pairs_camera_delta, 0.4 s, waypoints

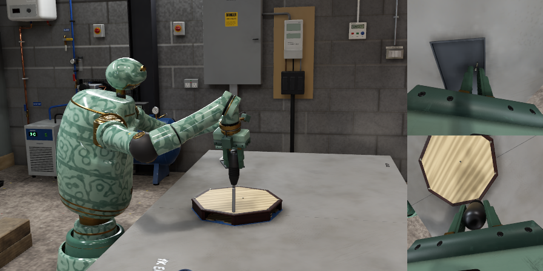R 103 93 1606, 13 90 42, 89 9 -46, 36. L 118 134 2424, 2 98 20, -99 -1 15, 11. Base. Camera 1373, -2 -98 -19

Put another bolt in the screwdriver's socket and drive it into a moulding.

R: position x=-1 y=+5 z=+0 rotation rx=+0.2 ry=+0.1 rz=-0.5 grip=-10 | L: position x=+0 y=+0 z=+0 rotation rx=+0.0 ry=+0.0 rz=+0.1 | base forward=+0 left=+0 turn_left=+0.0
